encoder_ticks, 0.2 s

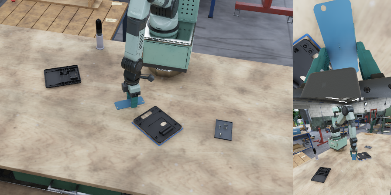R joints 9 47 -3 124 13 9 35, 374 -104 64, 1 0 -100, -85 -53 -1, 52. Camera 1547 168 1249, -71 -12 -69, -20 98 3
2152,2583,2019,3460,2194,2149,2441,52

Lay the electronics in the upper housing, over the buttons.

2073,2585,2023,3446,2166,2163,2423,50
